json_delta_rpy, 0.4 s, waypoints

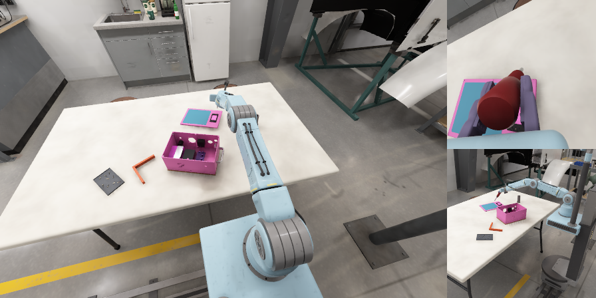R 930 -59 928, 85 -14 -51, -22 -97 -9, 34. Base. Camera 14 166 1561, 61 -16 -78, -25 -97 0

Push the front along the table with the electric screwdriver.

{"arm": {"position": {"x": -1.0, "y": 2.9, "z": -15.2}, "rotation": {"roll": 0.1, "pitch": -0.1, "yaw": 0.0}, "grip": 0.00}, "base": {"forward": 0.1, "left": -0.3, "turn_left": 0.0}}
